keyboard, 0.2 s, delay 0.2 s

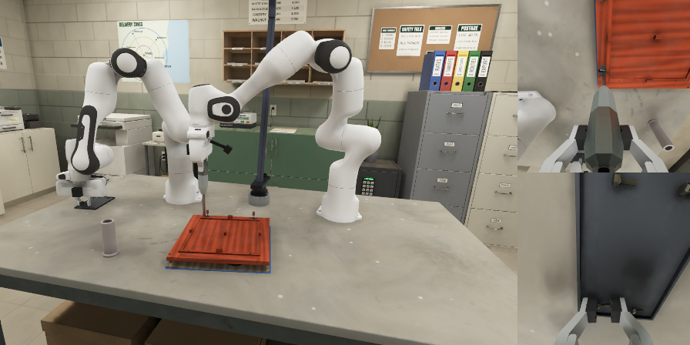R -737 477 1210, 0 100 0, 100 0 2, 15. L -196 261 1056, 0 100 -1, -4 -1 -100, 34. Camera 494, 1 25 97, 100 -3 0

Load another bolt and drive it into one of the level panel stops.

R> z15 L> f1 x34
